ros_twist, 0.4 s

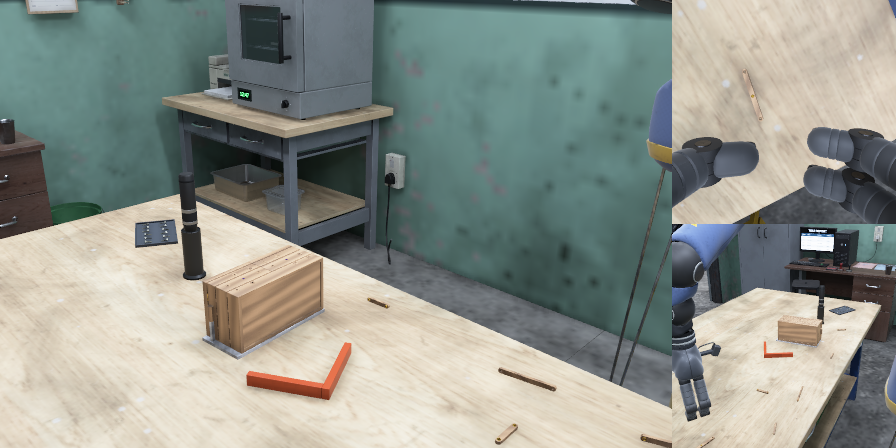R 575 316 182, -1 0 -100, -91 42 1, 32, tips 0 -29 159, 15 25 160, -15 25 160. Base. Camera 1244 434 593, -53 -77 -37, -83 56 0

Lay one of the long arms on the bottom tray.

twist: {linear: {x: 0.070, y: -0.027, z: -0.207}, angular: {x: 0.00, y: -0.01, z: 0.53}}
gripper: {position: 0.030}
thumb: {thumb_x: 0.000, thumb_y: 0.019, thumb_z: -0.007}
index: {index_x: 0.000, index_y: 0.004, index_z: 0.002}
middle: {middle_x: 0.000, middle_y: 0.004, middle_z: 0.002}
cmd_vel: {linear: {x: 0.000, y: 0.000}, angular: {z: 0.000}}
